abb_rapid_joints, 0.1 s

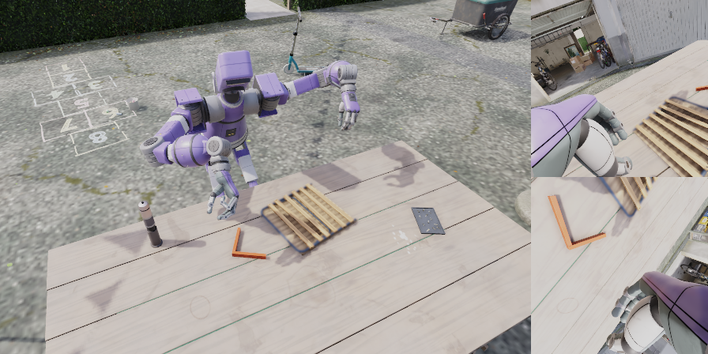R joints 124 41 -73 94 48 -84 -42, 677 -242 263, 55 -72 -43, 50 69 -53, 24, tips 15 27 125, 24 66 125, 6 67 125, -10 41 66. L joints 97 101 -34 111 109 -71 16, 431 390 312, 7 -23 -97, -99 8 -9, 24, tips 15 -27 124, 24 -66 125, 7 -67 125, -10 -40 66. Torso joints 314. Base. Camera 1452 -365 1063, -71 28 -64, 37 93 -1
T_ROB_R: MoveAbsJ [124.0,40.6,-73.0,93.6,47.8,-84.0,-41.6], vmax, fine, tool0;
T_ROB_R: g_MoveTo 23.8;
T_ROB_R: Set_thumb [14.6,27.4,124.6];
T_ROB_R: Set_index [23.6,65.9,125.1];
T_ROB_R: Set_middle [6.1,66.5,125.0];
T_ROB_R: Set_ring [-9.9,40.6,65.6];
T_ROB_L: MoveAbsJ [96.7,101.0,-34.4,110.9,108.6,-70.9,15.7], vmax, fine, tool0;
T_ROB_L: g_MoveTo 24.2;
T_ROB_L: Set_thumb [14.9,-27.3,123.8];
T_ROB_L: Set_index [23.9,-66.1,124.9];
T_ROB_L: Set_middle [6.6,-66.8,125.1];
T_ROB_L: Set_ring [-9.8,-40.2,65.6];
Set_torso [313.8];
Set_base [0.0,0.0,0.0];

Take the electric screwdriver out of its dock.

T_ROB_R: MoveAbsJ [124.0,40.4,-73.1,93.4,47.7,-84.1,-41.6], vmax, fine, tool0;
T_ROB_R: g_MoveTo 23.7;
T_ROB_R: Set_thumb [14.8,27.7,124.5];
T_ROB_R: Set_ring [-10.0,41.1,65.3];
T_ROB_L: MoveAbsJ [96.7,100.9,-34.5,110.7,108.7,-70.8,15.5], vmax, fine, tool0;
T_ROB_L: g_MoveTo 23.8;
T_ROB_L: Set_thumb [15.0,-27.1,123.8];
T_ROB_L: Set_ring [-9.9,-40.2,65.6];
Set_base [-2.9,21.1,-3.7];
